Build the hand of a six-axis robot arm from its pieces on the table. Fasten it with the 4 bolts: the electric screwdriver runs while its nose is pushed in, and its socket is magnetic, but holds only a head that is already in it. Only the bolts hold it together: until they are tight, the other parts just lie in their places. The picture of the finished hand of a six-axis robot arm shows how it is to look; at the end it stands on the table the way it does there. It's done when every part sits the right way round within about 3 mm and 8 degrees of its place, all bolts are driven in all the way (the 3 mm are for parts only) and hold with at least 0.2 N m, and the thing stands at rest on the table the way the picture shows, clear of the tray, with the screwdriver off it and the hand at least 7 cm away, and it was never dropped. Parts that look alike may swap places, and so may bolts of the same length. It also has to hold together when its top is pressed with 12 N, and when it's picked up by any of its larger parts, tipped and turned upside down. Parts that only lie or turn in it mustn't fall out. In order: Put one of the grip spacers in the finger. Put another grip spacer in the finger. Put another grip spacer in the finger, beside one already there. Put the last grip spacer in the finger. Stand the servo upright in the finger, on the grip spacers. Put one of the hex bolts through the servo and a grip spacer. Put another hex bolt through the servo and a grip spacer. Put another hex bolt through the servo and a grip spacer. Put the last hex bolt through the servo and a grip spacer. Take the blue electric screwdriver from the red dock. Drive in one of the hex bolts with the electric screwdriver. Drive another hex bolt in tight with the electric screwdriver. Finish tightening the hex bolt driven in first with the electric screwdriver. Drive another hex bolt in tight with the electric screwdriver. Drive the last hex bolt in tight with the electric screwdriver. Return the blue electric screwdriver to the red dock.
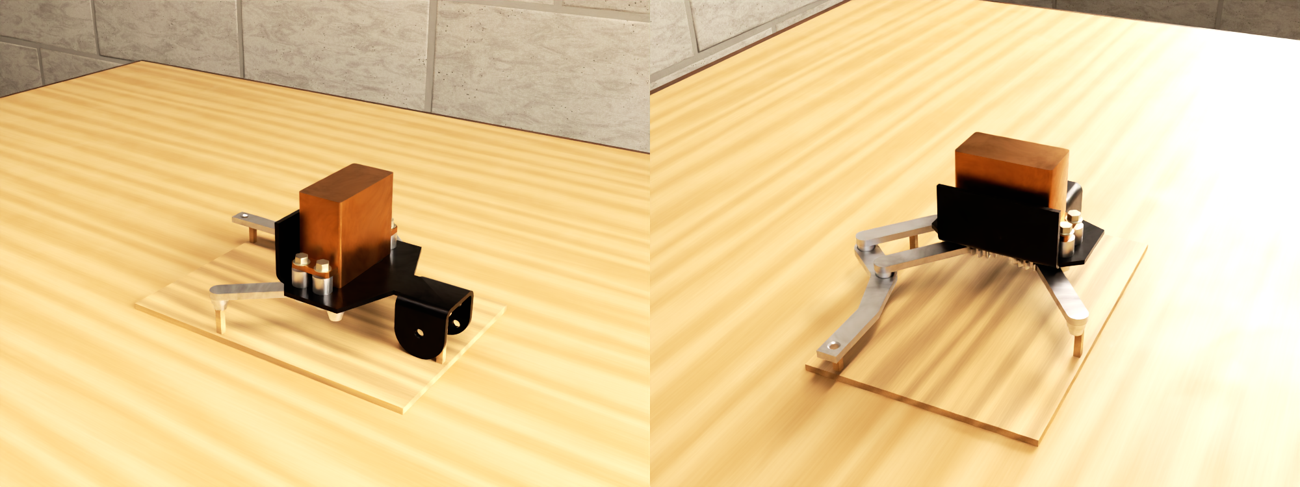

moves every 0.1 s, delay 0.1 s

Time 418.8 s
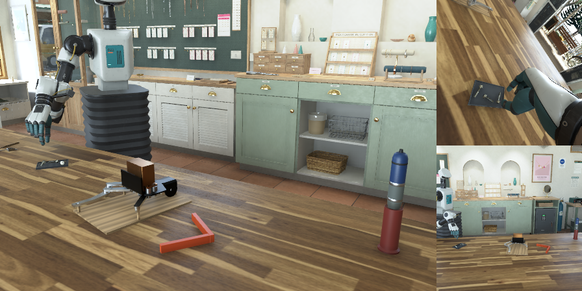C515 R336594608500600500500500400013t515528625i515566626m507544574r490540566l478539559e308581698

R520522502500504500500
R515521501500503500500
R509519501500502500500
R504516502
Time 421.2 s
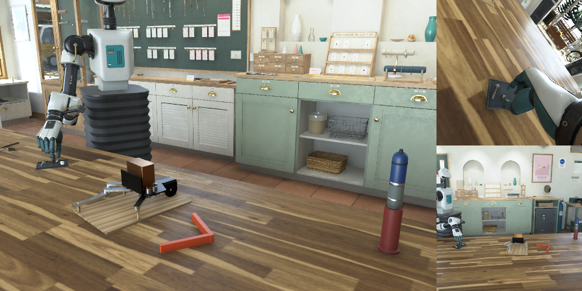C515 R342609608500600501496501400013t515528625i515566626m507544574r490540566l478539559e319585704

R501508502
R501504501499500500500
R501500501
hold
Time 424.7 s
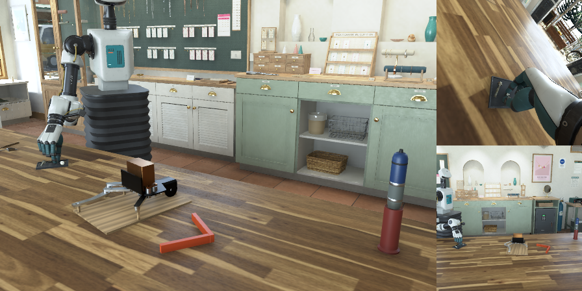C515 R342611608500600500496500400002t515535624i516560626m507544570r490541562l479540556e319586706

Rr500500499
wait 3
Rt501505499
hold
hold
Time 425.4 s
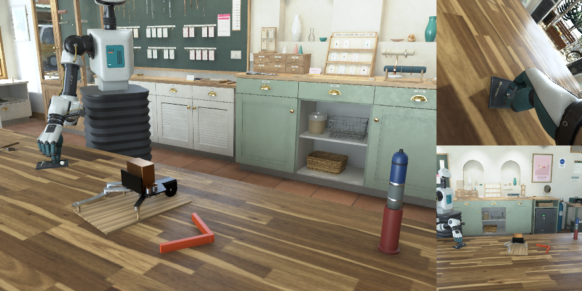C515 R342611608500600500496500400002t515535625i516560626m507544570r490541562l479540556e319586706

hold
hold
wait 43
R500495501
R500490501
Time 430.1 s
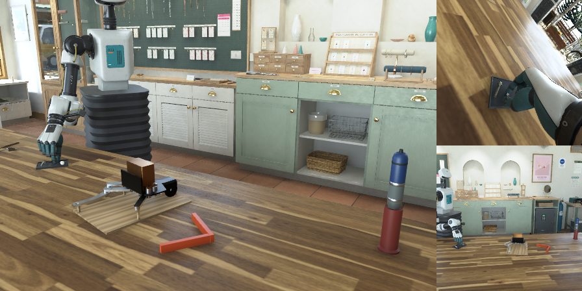C515 R342611608500600500496500400002t515535625i516560626m507544570r490541562l479540556e319586706

R500485501500498500500
R500483503500494500500
R499487505500489500500
R498493508500485501500i500499500
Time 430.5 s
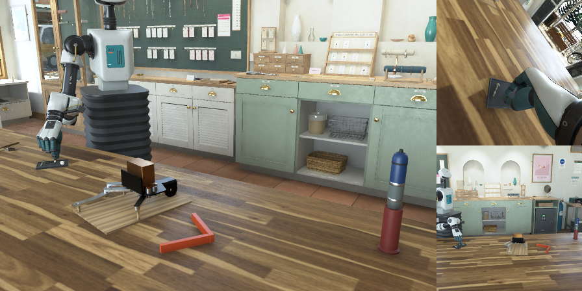C515 R342606609500600500502500400000t516540624i517555624m507544569r490541562l479540556e315585704

R501501499500504500500
hold
hold
hold
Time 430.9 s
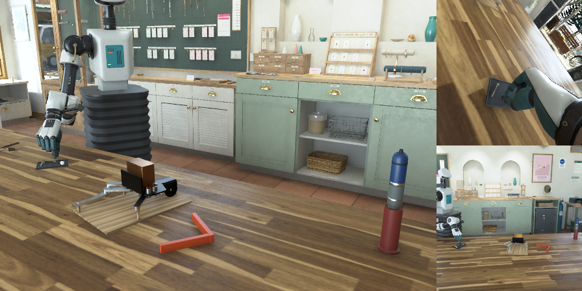C515 R342606609500600500501500400000t516540624i517554624m507544569r490541562l479540556e317585704

hold
hold
hold
hold
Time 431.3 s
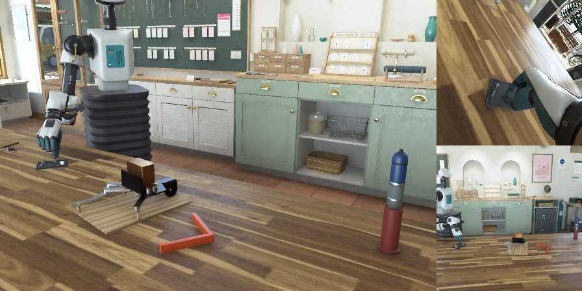C515 R342606609500600500501500400000t516540624i517554624m507544569r490541562l479540556e317585704

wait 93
R500495502
R500489502t499496500i499503500m500500502r500500502l500500502
R496481501t499490501i498510501r500499503l500499503
R491475498t499488501i498512501r500499503
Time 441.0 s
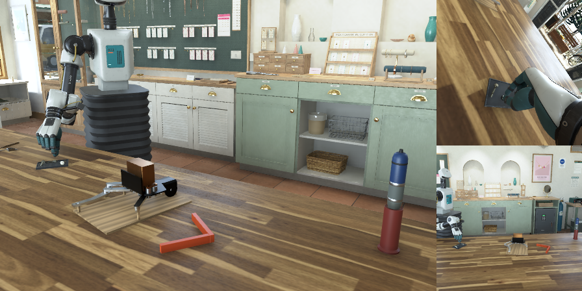C515 R342603609500600500501500400000t515537624i516557625m507544571r490541563l479540557e316585703

R486474497i499509501m499500502r500500502l500500502
R485475497m499500502r500500502
R487478498l500500501
R491483499m500500502
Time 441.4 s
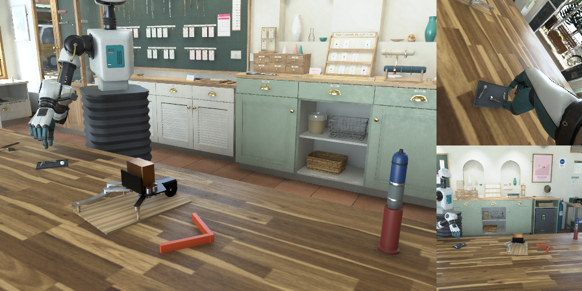C515 R335593607500600500501500400012t515528624i515566626m506544573r490540566l479539559e307581698

R495489500
hold
hold
hold
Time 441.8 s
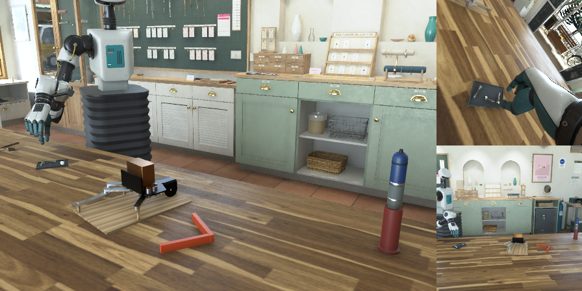C515 R334591607500600500501500400013t515528624i515566626m506544574r490540566l478539559e305579696

hold
hold
R500498501
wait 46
Rt500498500i499503500
Rt500489502i499513502
Rt500475502i499527501
Rt501469500i500533499
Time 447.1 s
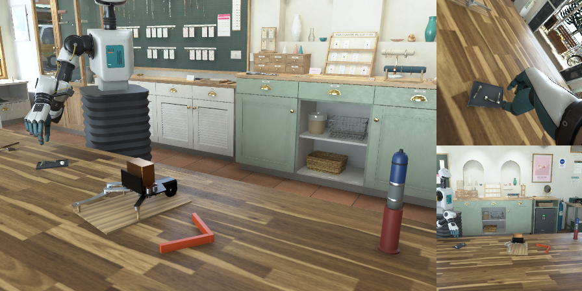C515 R334591607500600500501500400029t515517626i514579628m506544575r490540566l478539559e305579696

Rt500471496i501526496
Rt500482496
hold
hold
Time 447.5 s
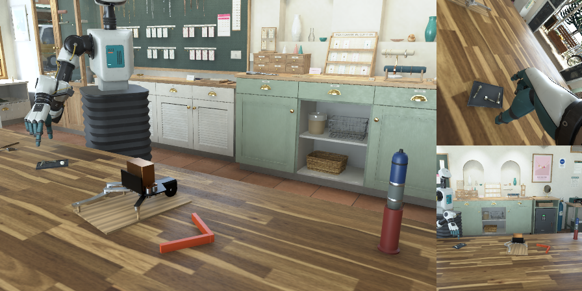C515 R334591607500600500501500400070t515489623i515605624m506544575r490540566l478539559e305579696

Ri500501500
hold
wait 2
R501500501t500510502i500494502
R503507501500497501500t500516500i500488502
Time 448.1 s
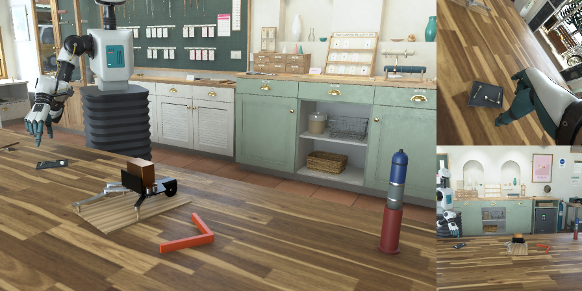C515 R334591607500600500501500400070t515489623i515605624m506544575r490540566l478539559e305579696

R506516502501494502500t500516498
R508522502502491502500t500512493i500488497
R509524502503489502500t501511487i500490492
R507520502502491502500t501510486i500488485
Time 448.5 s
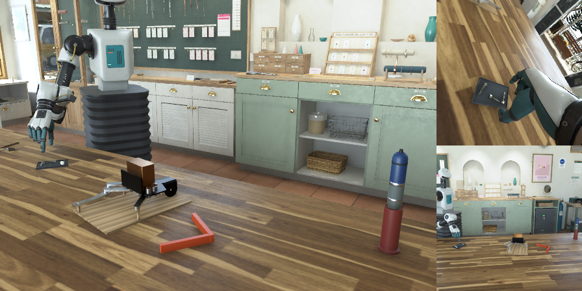C515 R337600607497600503512503401042t515509618i515587623m506544575r490540566l478539559e307581699

R504513501501494502500t501512489i501489485
R502506501501497501500t501512494i501490490
Rt501513498i501490496
R501498501t501512499i501491499
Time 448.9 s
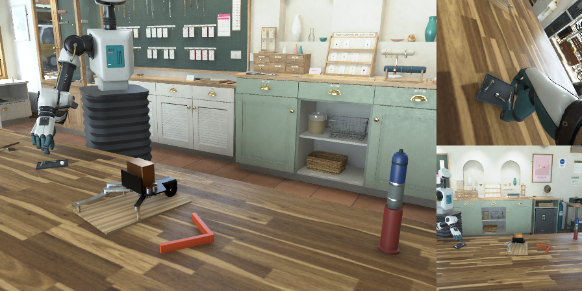C515 R338604607495600505518505402020t517524607i516574608m506544575r490540566l478539559e309582699

Rt501506500i502488500
Ri501495500
Rt500503500i500495500
Rt500498500i500498499
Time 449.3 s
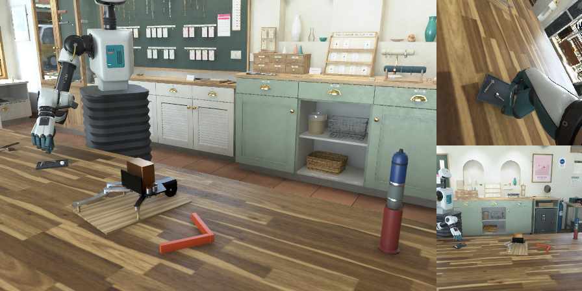C515 R338604607495600505518505402009t518531607i518565608m506544575r490540566l478539559e309582699

Rt500497498i501495498m500500498r500500498l500500498
Rt500498498i501494498m500500497r500500497l501500497
Ri501494499m500500497
Rt500502500m500500497r500500497l501501497
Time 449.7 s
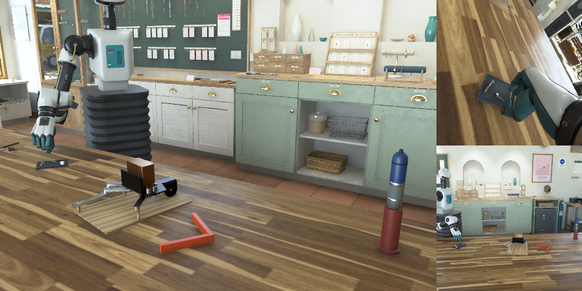C515 R338604607495600505518505402007t517529605i519559606m506544572r490540564l479539557e309582699

Rt500502500m500500497r500500497
Rt500502500m500500497l500500498
Rt501502500m500500497r500500497l500500498
Rt500502501i499504501m500500502r500500503l500499502
hold
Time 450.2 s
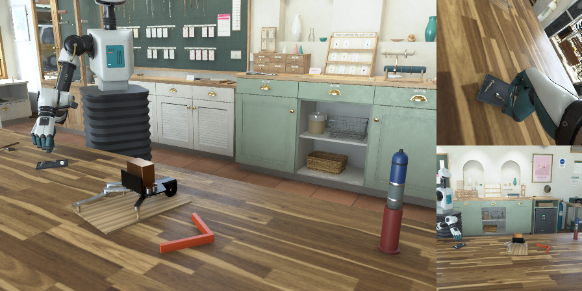C515 R338604607495600505518505402003t518532605i519557606m506544568r490540560l479540554e309582699

Rr500500504
Ri500501501m500500502r500500502l500500502
R500499501m500500502r500500502l500500502
R500504502m500500502
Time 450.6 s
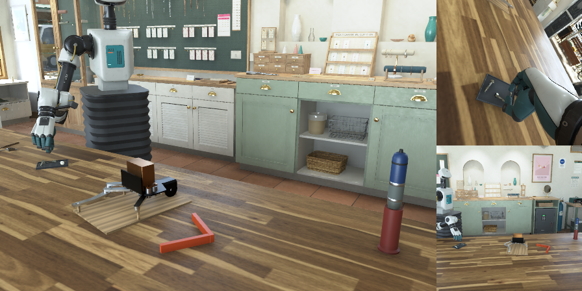C515 R338604607495600504518505402004t518533606i518561608m506544572r490540565l479539558e309582699

R500510502m500500502l500500502
R500512502m500500502
R499511502
R499509502
